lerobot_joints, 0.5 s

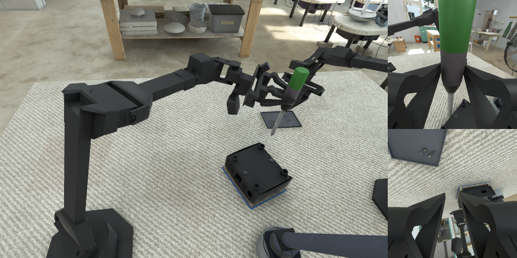R joints 22 29 78 39 87 84, 431 -186 123, -39 52 -76, -89 -41 18, 22. L joints 48 22 79 85 69 82, 272 -52 295, -47 -87 -15, -88 47 2, 32. Camera -121 261 625, 67 -13 -73, -14 -99 5
{"right_j1.pos": 21.6, "right_j2.pos": 28.8, "right_j3.pos": 77.7, "right_j4.pos": 39.0, "right_j5.pos": 87.0, "right_j6.pos": 83.7, "right_grip.pos": 33, "left_j1.pos": 48.2, "left_j2.pos": 22.1, "left_j3.pos": 79.1, "left_j4.pos": 85.0, "left_j5.pos": 69.1, "left_j6.pos": 82.2, "left_grip.pos": 48}

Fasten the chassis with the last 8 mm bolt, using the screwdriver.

{"right_j1.pos": 24.6, "right_j2.pos": 28.3, "right_j3.pos": 80.3, "right_j4.pos": 14.4, "right_j5.pos": 73.8, "right_j6.pos": 109.0, "right_grip.pos": 33, "left_j1.pos": 50.6, "left_j2.pos": 19.7, "left_j3.pos": 87.2, "left_j4.pos": 84.0, "left_j5.pos": 82.1, "left_j6.pos": 74.1, "left_grip.pos": 41}
